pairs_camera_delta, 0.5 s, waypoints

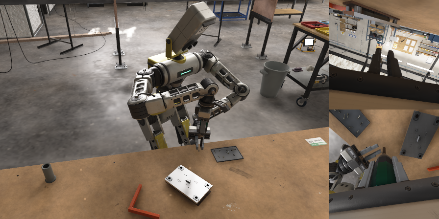R 176 82 1101, -1 83 56, -30 54 -79, 35. L 174 186 1212, -8 65 -75, 100 6 -5, 14. Base. Camera 925, 2 -82 -57

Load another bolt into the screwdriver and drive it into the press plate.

R: position x=-52 y=+57 z=-38 grip=-10 | L: position x=+72 y=+6 z=+19 rotation rx=+33.6 ry=-4.1 rz=+2.2 grip=-2 | base forward=+0 left=+0 turn_left=+0.0
